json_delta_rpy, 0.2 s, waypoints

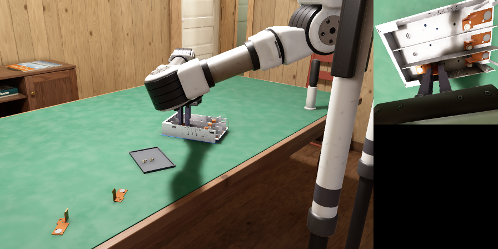R 688 -41 809, 0 0 -100, -94 -35 0, 13. Base. Camera -82 785 1224, 63 -69 -35, -74 -68 0

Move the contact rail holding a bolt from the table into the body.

{"arm": {"position": {"x": -0.1, "y": -0.1, "z": -4.4}, "grip": 0.08}, "base": {"forward": 0.0, "left": -0.1, "turn_left": 0.0}}
